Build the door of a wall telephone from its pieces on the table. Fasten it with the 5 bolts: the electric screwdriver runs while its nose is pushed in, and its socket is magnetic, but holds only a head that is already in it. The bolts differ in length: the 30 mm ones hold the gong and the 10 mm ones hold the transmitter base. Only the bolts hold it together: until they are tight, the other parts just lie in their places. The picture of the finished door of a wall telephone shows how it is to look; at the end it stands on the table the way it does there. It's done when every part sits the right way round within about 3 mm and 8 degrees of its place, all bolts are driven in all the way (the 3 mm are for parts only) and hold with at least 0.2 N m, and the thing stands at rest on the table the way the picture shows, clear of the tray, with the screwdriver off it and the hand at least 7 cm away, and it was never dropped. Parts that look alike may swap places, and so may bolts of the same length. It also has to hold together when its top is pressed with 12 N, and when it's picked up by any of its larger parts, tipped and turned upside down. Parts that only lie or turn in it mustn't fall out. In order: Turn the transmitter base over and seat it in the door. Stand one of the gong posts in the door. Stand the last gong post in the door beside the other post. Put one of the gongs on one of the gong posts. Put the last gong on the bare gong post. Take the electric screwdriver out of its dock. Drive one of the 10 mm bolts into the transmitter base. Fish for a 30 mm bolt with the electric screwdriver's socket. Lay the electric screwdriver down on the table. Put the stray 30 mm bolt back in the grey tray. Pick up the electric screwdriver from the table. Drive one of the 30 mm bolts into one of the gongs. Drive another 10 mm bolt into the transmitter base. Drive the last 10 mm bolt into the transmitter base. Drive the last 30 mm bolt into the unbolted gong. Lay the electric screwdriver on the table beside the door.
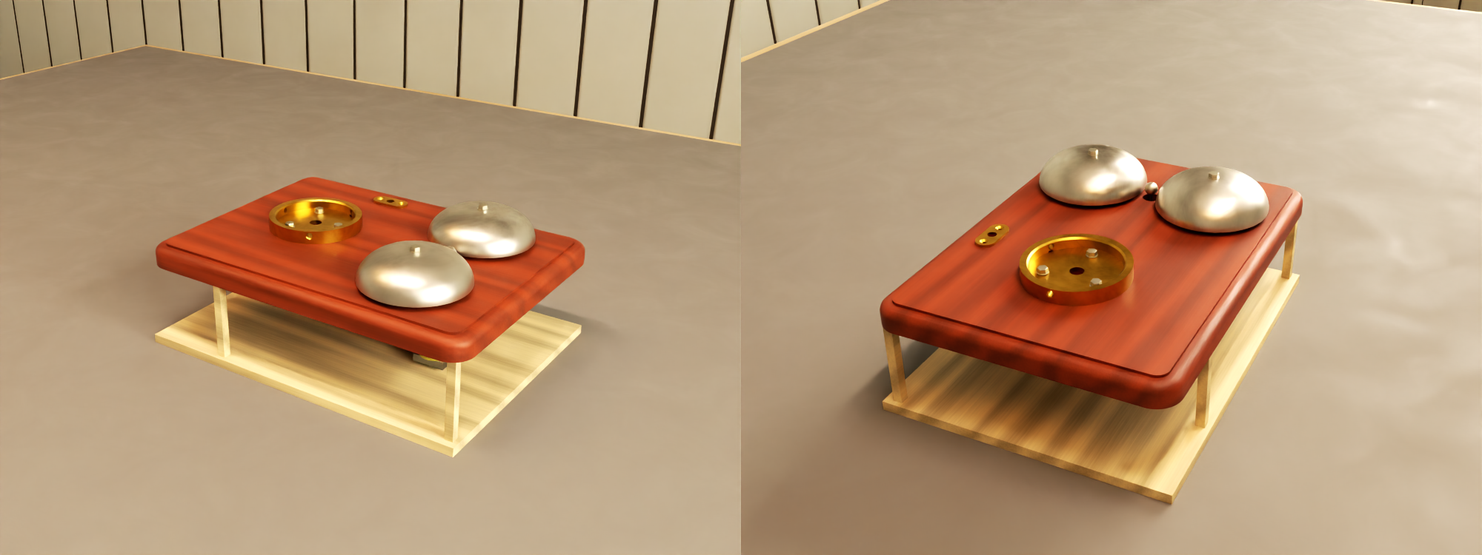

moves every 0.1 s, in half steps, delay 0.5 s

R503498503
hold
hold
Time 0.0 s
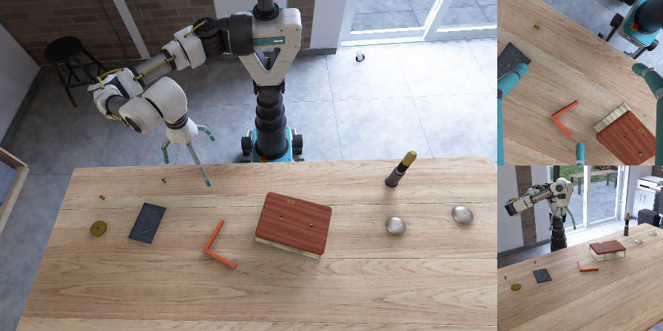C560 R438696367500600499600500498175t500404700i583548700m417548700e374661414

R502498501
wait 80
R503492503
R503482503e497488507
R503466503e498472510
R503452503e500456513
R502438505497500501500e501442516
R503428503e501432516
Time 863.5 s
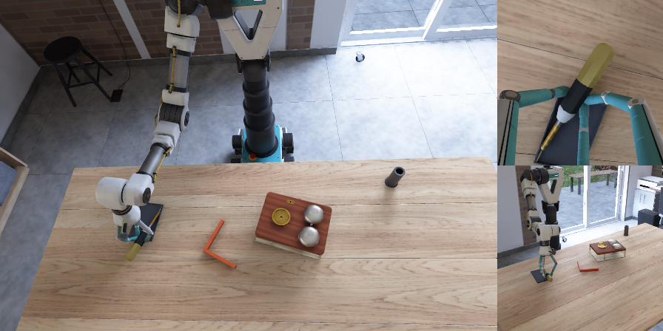C560 R377753323490598482405496531018t500475698i504510695m497510695e413701421

hold
Ri479480487
Rm520480487
hold
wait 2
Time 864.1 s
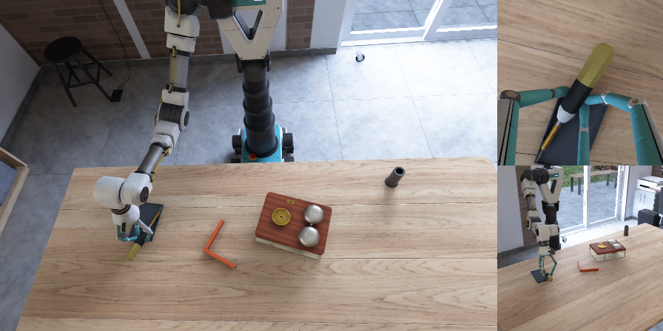C560 R377753323491598481405497531018t500475698i504510695m497510695e412701421

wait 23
R503494503
R503494503504500506500
R505492502505502513500
R508492502505504518500
R508492502506504520500
R508492502506504520500
R506492501506504520500
R506490501506504520500
R508490502506504520500m521481487
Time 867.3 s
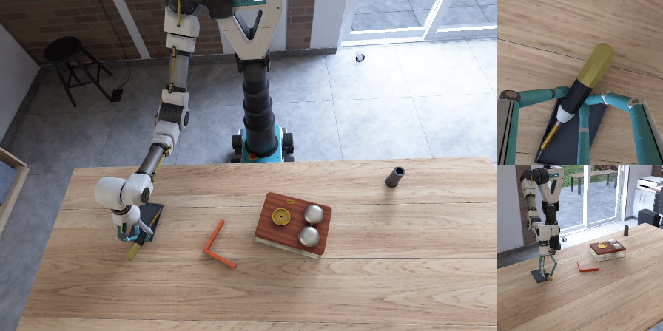C560 R377752323489598483405495531018t500475698i504510695m497510695e413701421

R508490502506504520500
R508492502506504520500
R508492502506504520500
R506494501506504520500
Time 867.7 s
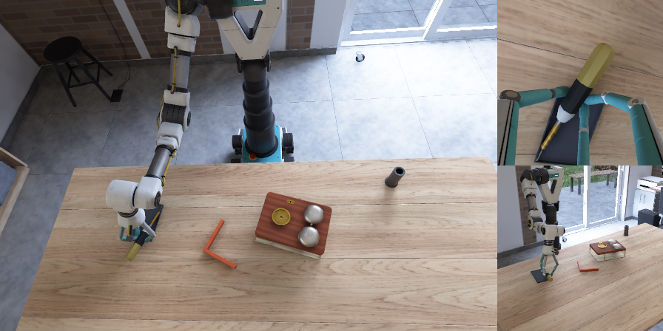C560 R377752323478597486407483533018t500475698i504510695m497510695e415701420

R508494502504504520500m520480487
R506494501505504518500
R506494501503504512500
R505494502
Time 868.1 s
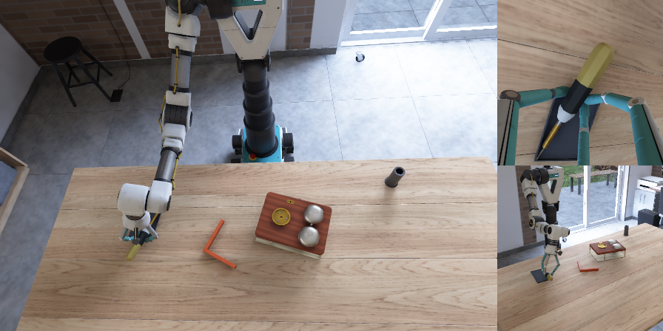C560 R377751323467594491410472535018t500475698i504510695m497510695e417700418

hold
hold
hold
hold
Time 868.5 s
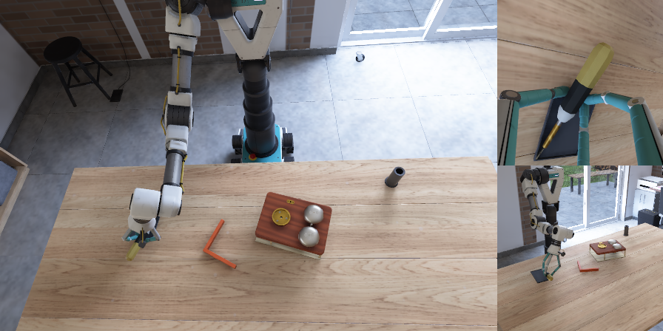C560 R378751323457590495415461535018t500475698i504510695m497510695e419699417

hold
hold
hold
hold
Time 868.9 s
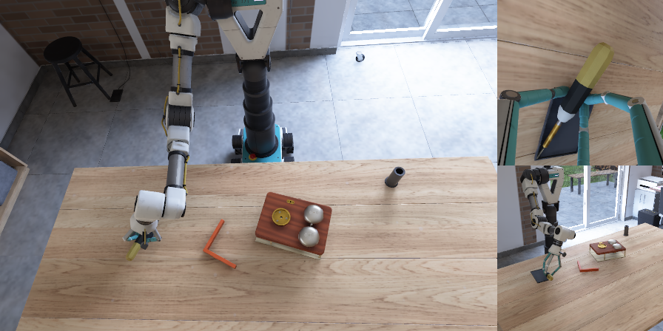C560 R378751323454589496417458536018t500475698i504510695m497510695e420699416

hold
hold
hold
hold
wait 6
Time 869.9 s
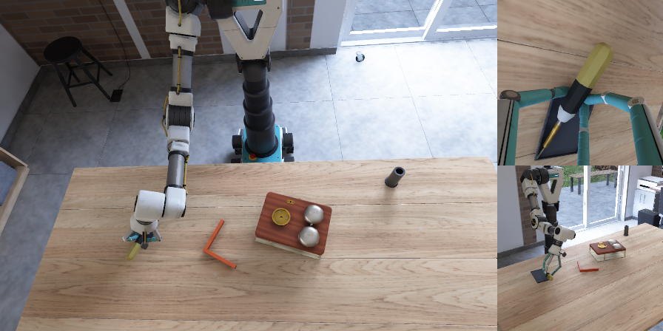C560 R378751323454589496417458536018t500475698i504510695m497510695e420699416

hold
hold
hold
hold
hold
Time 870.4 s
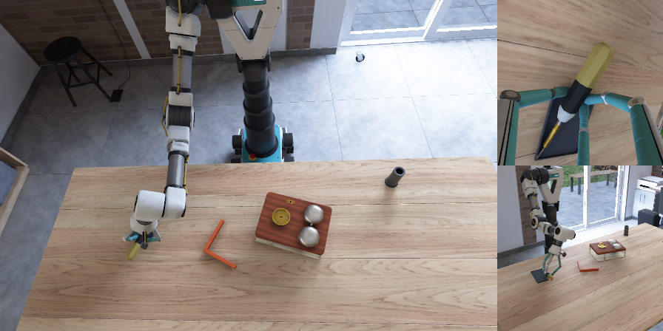C560 R378751323454589496417458536018t500475698i504510695m497510695e420699416

hold
hold
hold
hold
hold
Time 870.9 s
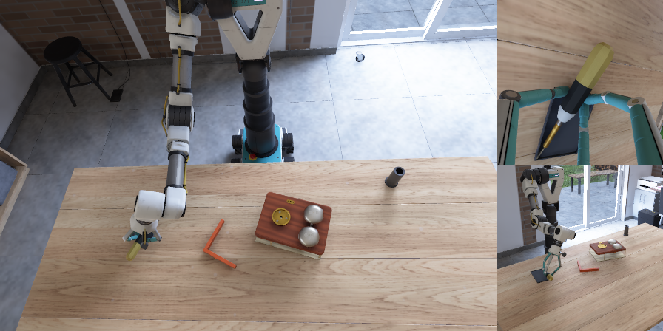C560 R378751323454589496417458536018t500475698i504510695m497510695e420699416

hold
hold
hold
hold
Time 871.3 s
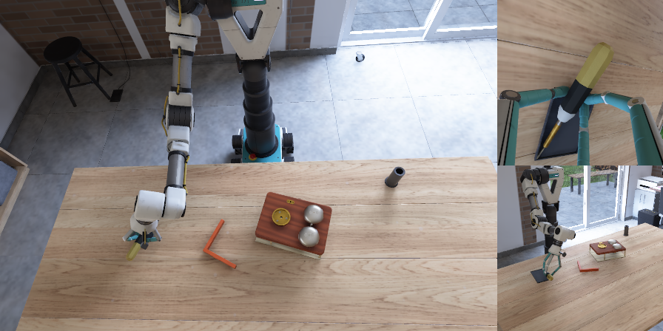C560 R378751323454589496417458536018t500475698i504510695m497510695e420699416

R501494503
R500494500
hold
R501492498
R501488498
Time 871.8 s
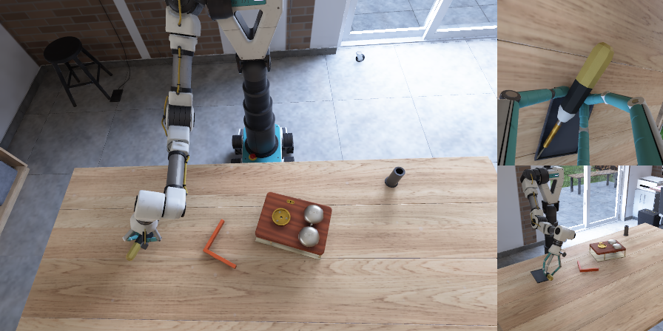C560 R378751323454589496417458536018t500475698i504510695m497510695e420699416

R501486498
R501486498
hold
hold
R502492501
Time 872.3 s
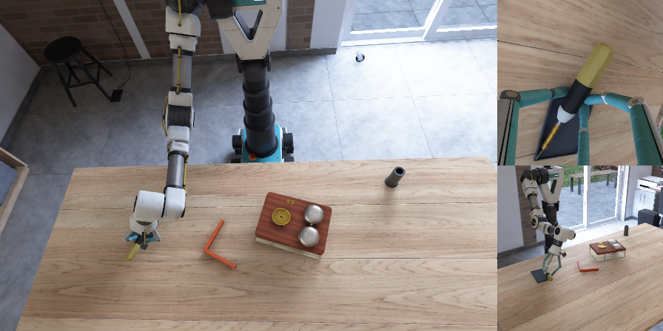C560 R377751323454589496417458536018t500475698i504510695m497510695e420699416

hold
hold
hold
hold
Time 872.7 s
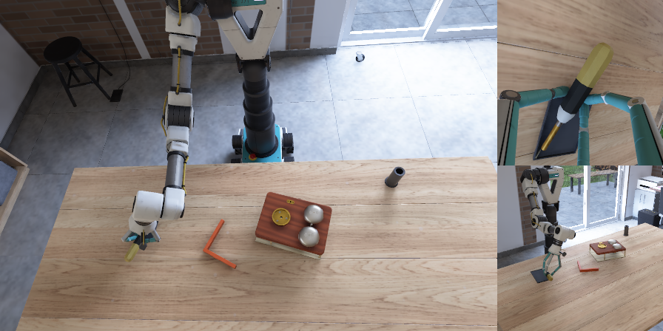C560 R377750322454589496417458536018t500475698i504510695m497510695e420698415

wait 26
R498494504497500497500
R494494504494502489500
R486492507490502478500
R481492507486502469500
R476492509482502463500
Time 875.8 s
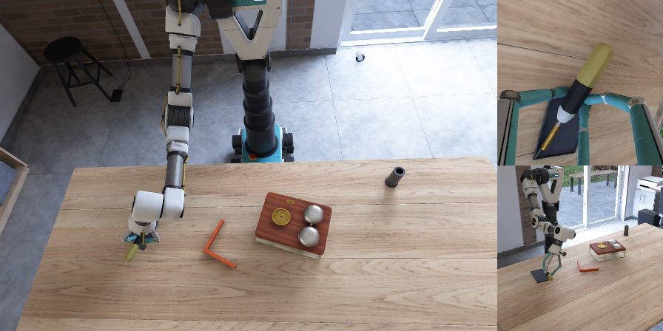C560 R377749322454589496417458536018t500475698i504510695m497510695e420698415

R476492509480502462500
R476492509478502461500
R478494510478500461500
R478496510479498460500
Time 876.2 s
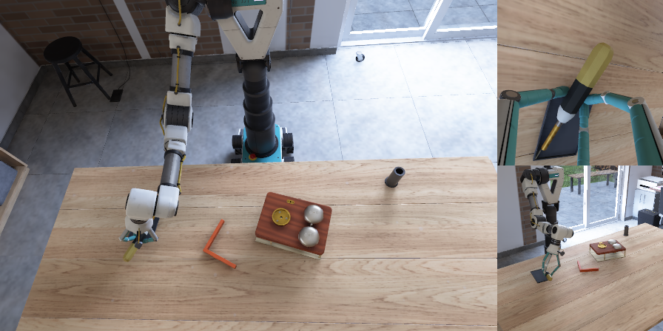C560 R376749322461592493414466538018t500475698i504510695m497510695e418698416

R478496510477498459500
R480498511477496459500
R482500511476496461500
R482500510476496461500
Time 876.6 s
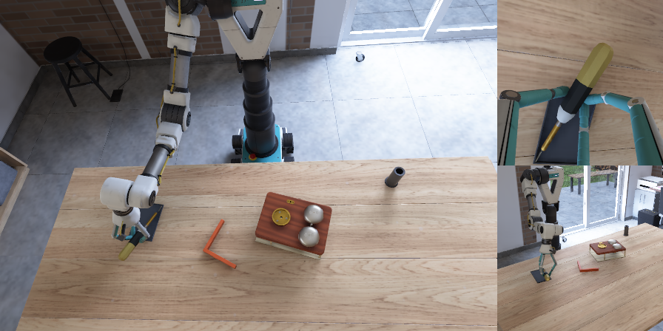C560 R374749322481597483410489542018t500475698i504510695m497510695e414700419

R482502510476496461500
R482502510476496461500e463496514
R482502510476494461500
R485500509476494465500
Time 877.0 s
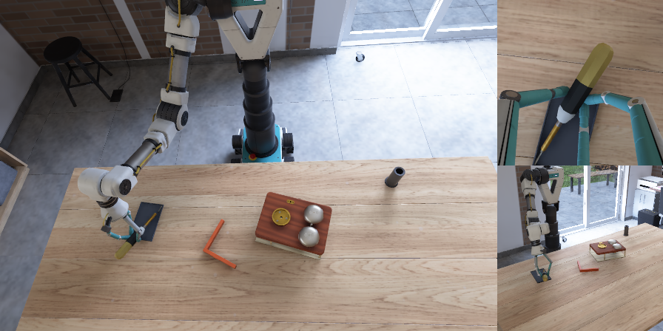C560 R372750323504596471410516540018t500475698i504510695m497510695e411702423

R488500508477496468500
R490500507481498474500
R493500506485498480500
R498498505489498486500
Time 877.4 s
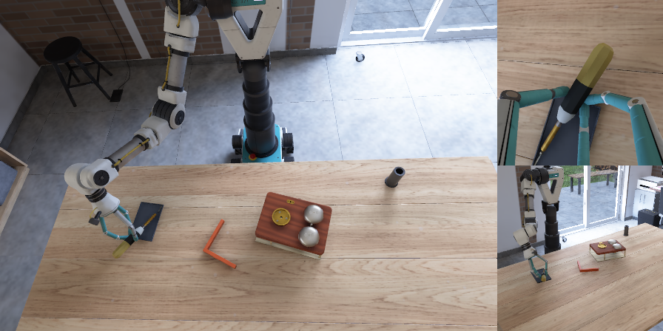C560 R370751323525588459415540534018t500475698i504510695m496510695e407703426

hold
Ri480480487
hold
hold
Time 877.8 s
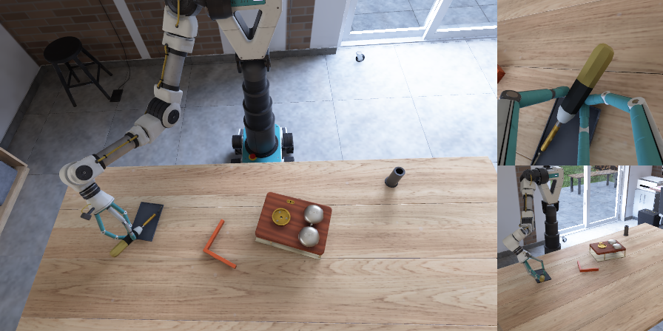C560 R369751324541576450423558526018t500475698i504510695m496510695e402702428

hold
hold
hold
hold
hold
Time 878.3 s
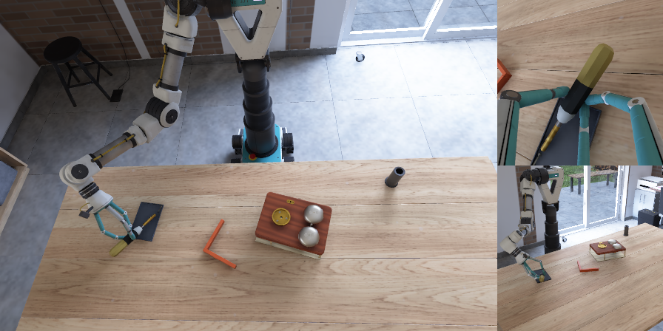C560 R369751324545572447426563523018t500475698i504510695m496510695e401702428

hold
hold
hold
Rm521480487
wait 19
R503496503500498500500
R505498504
R506500505501498498500
R506500505
R507500508501500498500
R507500508501500498500
R507500510
R505498509
R505496509
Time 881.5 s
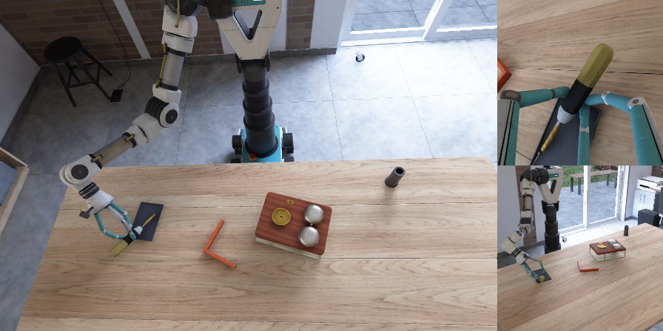C560 R369751324545573448426563523018t500476698i504510695m497510695e401702428

R505496509
hold
R504496506501500498500
hold
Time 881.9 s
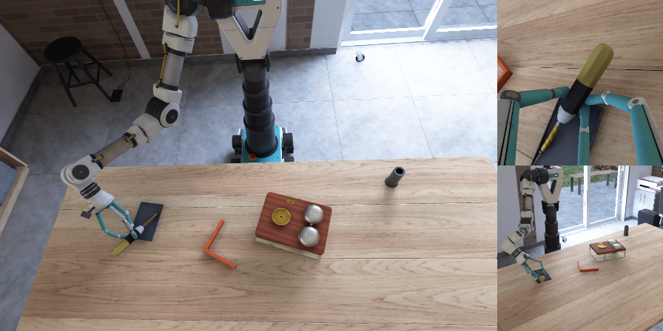C560 R370752325546572449426563523018t500476698i504510695m497510695e401702428

hold
hold
hold
hold
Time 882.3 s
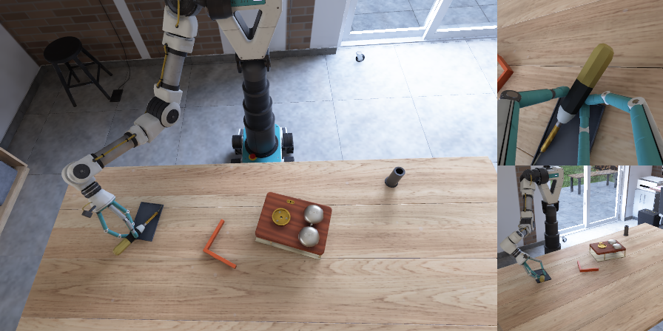C560 R370753326546572449426563523018t500476698i504510695m497510695e402703429

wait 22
Rt500532489
hold
hold
hold
R504494502501500503500
R506492501505500509500
R511492501509500515500
R513490501511500518500
R513490501511502520500
R513490501511502520500
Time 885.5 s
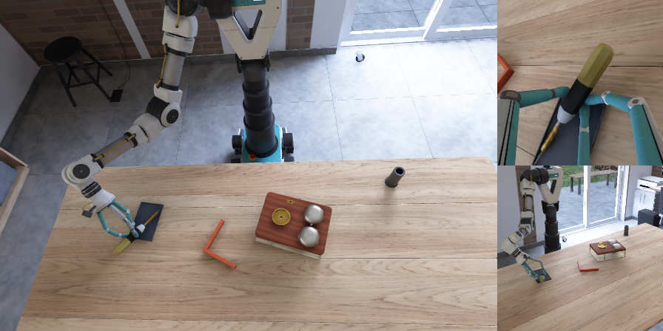C560 R370753326547572449427564524018t500476698i504510695m497510695e401703429

R513490501511502520500
R513490500511500520500
R513490500511500520500
R513492500511500520500
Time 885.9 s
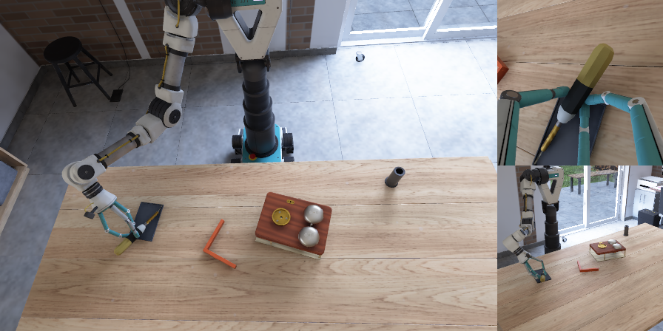C560 R371752326541578453422557527018t500476698i504510695m497510695e403703429

R513492500511500520500
R513492500511500520500
R513492500509500519500
R513492500509500519500
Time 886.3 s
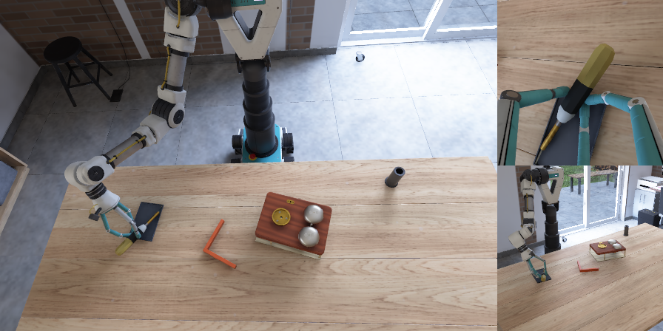C560 R372752326531585457417546531018t500475698i504510695m496510695e406704429

R513492500508500521500
R513492500510500522500
R515492500510502522500
R513492501511504520500
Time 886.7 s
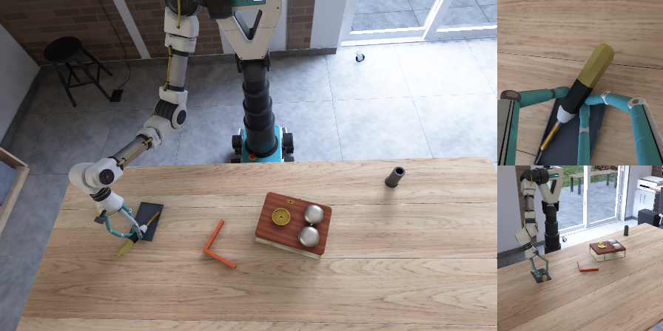C560 R373752325521590463412534533018t500475698i504510695m497510695e408705428

R511492501509504519500
R508494502509506519500
R508494502510506522500
R507494503510506522500
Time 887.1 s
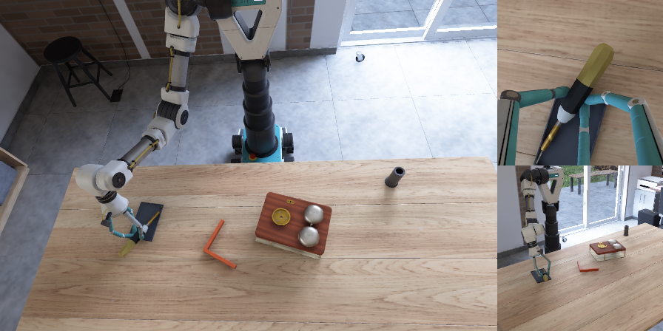C560 R374752325510594467409522535018t500475698i504510695m497510695e410705427

R508494502510506522500
R508494502510506522500
R508494502510506522500
R508494502509506519500
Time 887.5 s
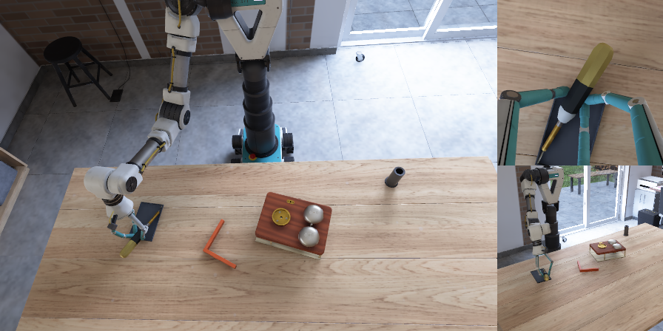C560 R375751325501596472408512538018t500475698i504510695m497510695e412705426

R508494502509506519500
R508494502509506519500i479480487m520480487
R508494502510506522500
R508494502510506522500
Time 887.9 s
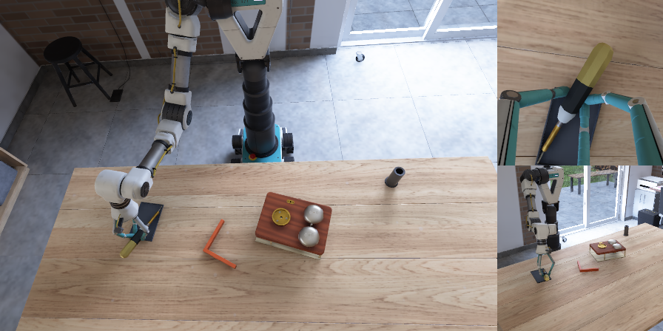C560 R375751325488597477409498541018t500475698i504510695m497510695e414705425

R508494502510506522500
R508494502508506521500
R508496502508506521500
R508496502508506521500
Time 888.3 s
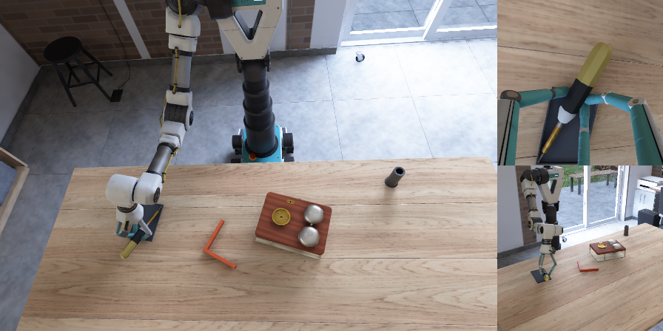C560 R375751325475595484412485544018t500475698i504510695m497510695e416704423

R508496502509506519500
R508496502511506520500
R508496502511508520500
R508496502510508522500
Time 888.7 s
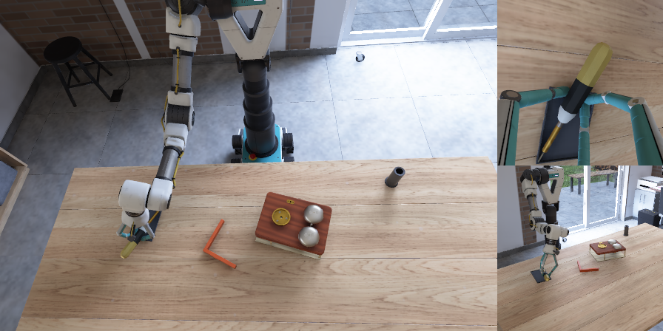C560 R375751325463592490416472546018t500475698i504510695m497510695e418702421

R508496502508506521500
R508498502508506521500
R508498502508506521500
R508498502510506522500m519480488
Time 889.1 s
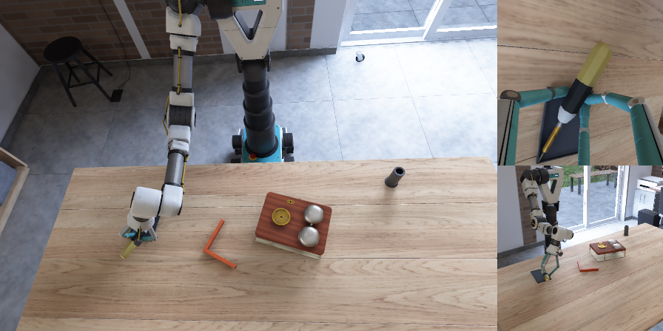C560 R375750325453588496421460547018t500475698i504510695m497510695e420701418

R508498502509506519500
hold
hold
hold
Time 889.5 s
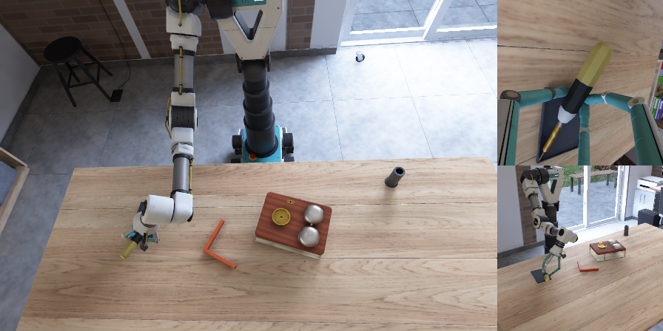C560 R375750325443582502429449548018t500475698i504510695m497510695e423698415

hold
hold
hold
hold
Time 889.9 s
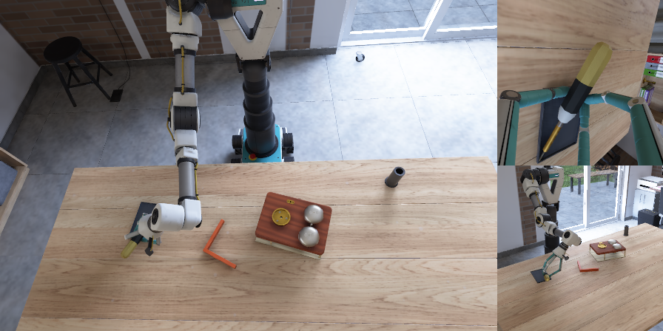C560 R375750325435576508435440547018t500475698i504510695m497510695e426695411

hold
hold
Ri478481487
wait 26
R502494505
R502492505
R501488503
R499484502499498497500
R497480501495496491500
R493474501488494483500
R488472501482492476500
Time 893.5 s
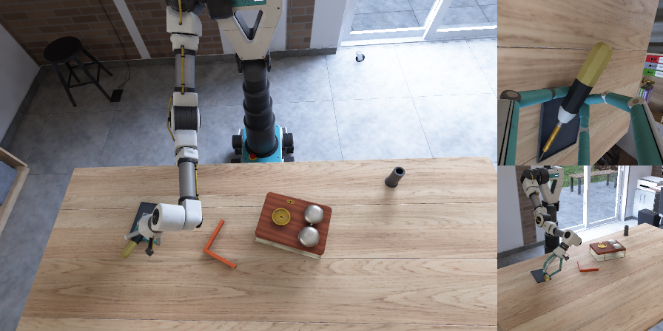C560 R375750325435575508436440547018t500475698i504510695m497510695e426695411

R485470504478490470500
R483470503475488469500
R483472503474488466500
R483474503478490470500
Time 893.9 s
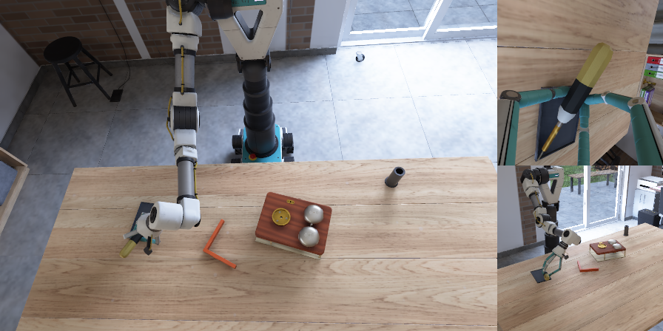C560 R375748325437577506434442547018t500475698i504510695m497510695e426695411

R486478502482492476500
R493482501489494486500
hold
hold
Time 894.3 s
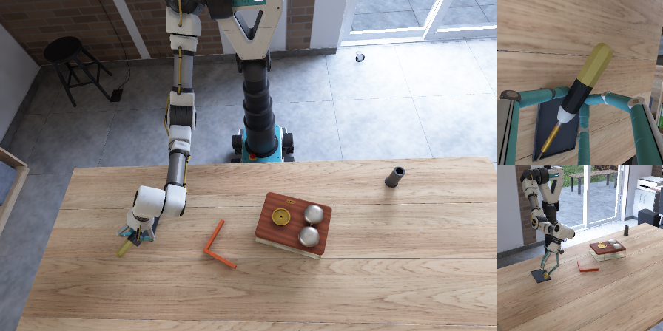C560 R374745324450586492423460549018t500475698i504510695m497510695e421700417

hold
hold
hold
hold
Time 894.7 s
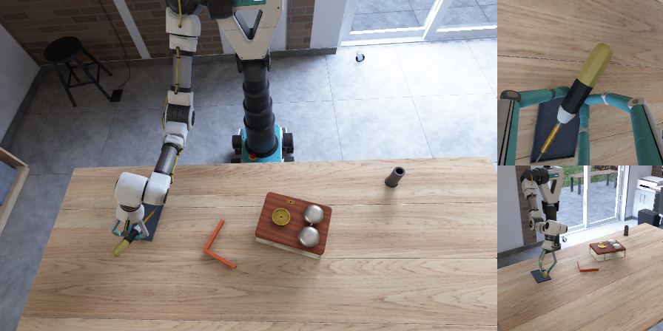C560 R372743323462591482416475548018t500475698i504510695m497510695e418703422

hold
hold
hold
R503496503498500499500
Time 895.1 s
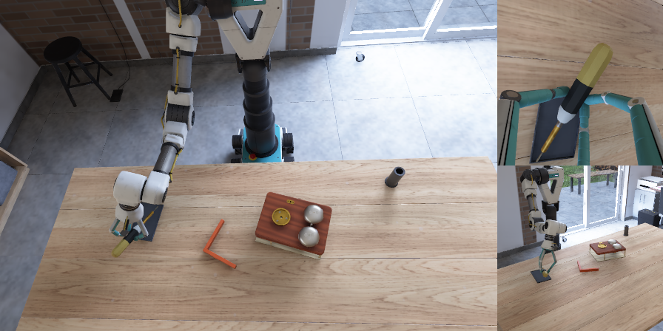C560 R372743323463591481416475548018t500475698i504510695m497510695e417703422

hold
hold
hold
hold
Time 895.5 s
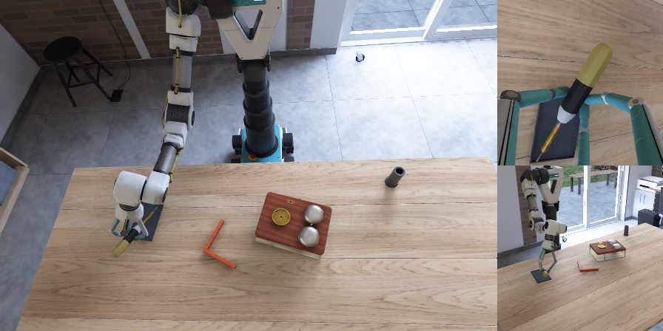C560 R372743323462591482416475548018t500475698i504510695m497510695e417703422

hold
hold
hold
hold
hold
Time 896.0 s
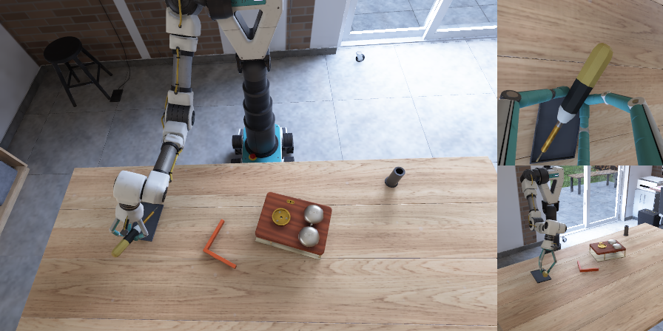C560 R372743323463591481416476548018t500475698i504510695m497510695e417704422

hold
hold
hold
Rt500533488
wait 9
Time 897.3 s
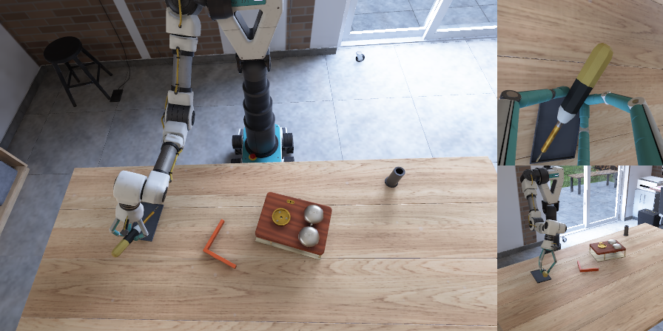C560 R372743323463591481416476548018t500476698i504510695m497510695e417704422

hold
hold
hold
hold
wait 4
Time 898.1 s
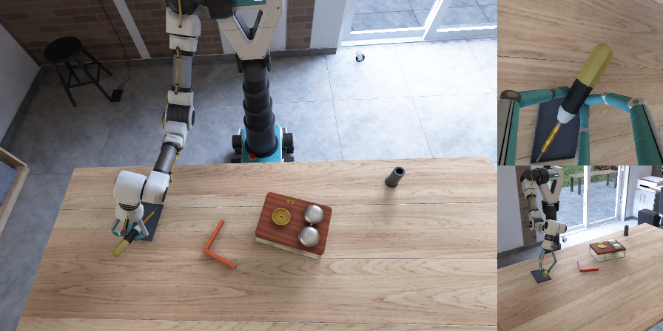C560 R372743323463591481416476548018t500476698i504510695m497510695e417704422

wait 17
R507490503
R514484502499502497500
R527472504499502493500
R541458506497504488500m520481488
R560442508495506482500
R578430512493508477500e532494484
